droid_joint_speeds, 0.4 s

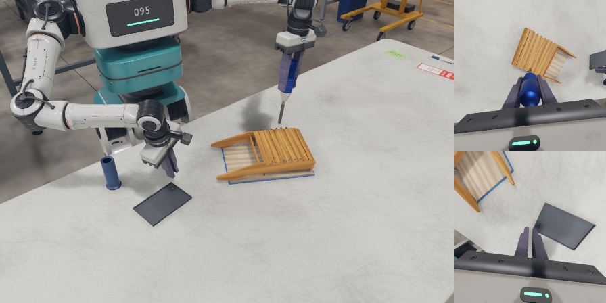R joints 64 27 -75 88 -97 88 27, 435 -70 63, -19 20 -96, 48 -83 -27, 9. L joints 88 66 -75 102 -83 99 -133, 442 336 245, 0 -11 -99, 19 -98 11, 37. Torso joints 366. Base. Camera 1226 -339 809, -67 39 -63, 51 86 0

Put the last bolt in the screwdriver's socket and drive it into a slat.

[0.04, -0.14, -0.09, -0.23, -0.04, 0.17, 0.46, 0.92, -0.03, 0.03, -0.04, -0.07, -0.22, 0.06, -0.47, 0.79, 0.000, 0.000, 0.000, 0.000]
